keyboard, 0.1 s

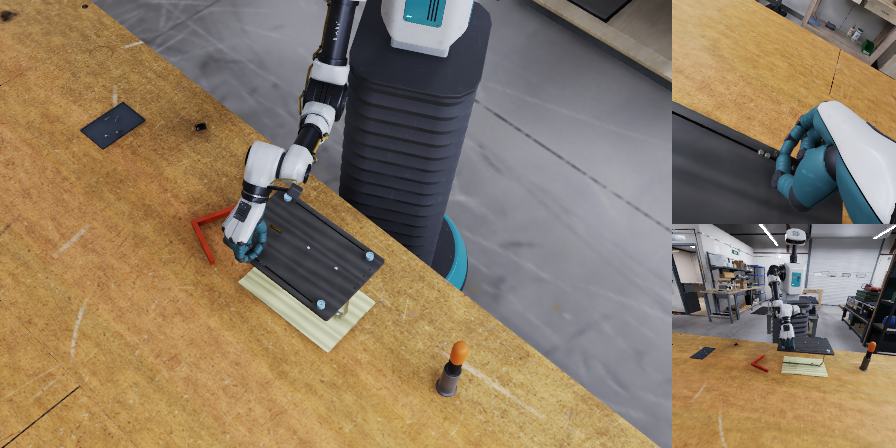R -104 1522 985, 19 96 -19, -64 -2 -77, 0, tips 18 40 106, 19 52 107, 7 44 68, -10 41 61, -21 40 55. Base. Camera 1703, 4 81 58, 100 -5 0

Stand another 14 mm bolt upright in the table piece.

> f2
